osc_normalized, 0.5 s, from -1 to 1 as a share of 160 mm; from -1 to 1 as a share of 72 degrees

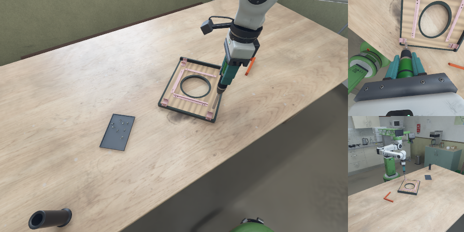R 715 -157 215, -3 7 -100, 82 -58 -6, 31. Base. Head -31 59. Camera 500 160 560, 44 -27 -86, -52 -85 0

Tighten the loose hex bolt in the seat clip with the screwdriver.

[-0.001, 0.002, -0.066, 0.002, 0.003, 0.000, 0.99, 0.000, 0.000, 0.000, 0.000, 0.000]
